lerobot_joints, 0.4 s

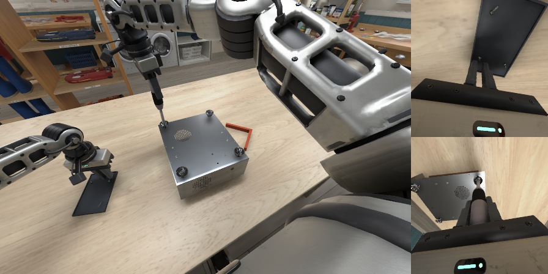R joints 109 4 -117 43 -65 91 -59, 585 -102 259, 1 -13 -99, 100 6 1, 31. L joints 72 29 -88 75 -104 76 -153, 522 151 27, 4 -5 -100, 33 94 -3, 12. Torso joints 384. Base. Head -27 45. Camera 112 -37 500, 63 -33 -71, -46 -89 0
{"right_j1.pos": 109.2, "right_j2.pos": 3.6, "right_j3.pos": -116.9, "right_j4.pos": 43.3, "right_j5.pos": -65.1, "right_j6.pos": 91.3, "right_j7.pos": -58.9, "right_grip.pos": 28, "left_j1.pos": 71.5, "left_j2.pos": 29.4, "left_j3.pos": -87.9, "left_j4.pos": 74.9, "left_j5.pos": -103.9, "left_j6.pos": 75.6, "left_j7.pos": -153.0, "left_grip.pos": 11, "t1.pos": 384.3, "forward.pos": 0.0, "left.pos": 0.0, "turn_left.pos": 0.0, "pan.pos": -27.4, "tilt.pos": 45.1}

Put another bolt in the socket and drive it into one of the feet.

{"right_j1.pos": 109.5, "right_j2.pos": 3.5, "right_j3.pos": -119.0, "right_j4.pos": 42.7, "right_j5.pos": -63.1, "right_j6.pos": 90.7, "right_j7.pos": -60.0, "right_grip.pos": 1, "left_j1.pos": 71.4, "left_j2.pos": 29.3, "left_j3.pos": -87.9, "left_j4.pos": 74.7, "left_j5.pos": -104.0, "left_j6.pos": 75.5, "left_j7.pos": -153.1, "left_grip.pos": 11, "t1.pos": 385.5, "forward.pos": 0.1, "left.pos": 0.0, "turn_left.pos": 0.0, "pan.pos": -27.4, "tilt.pos": 45.1}
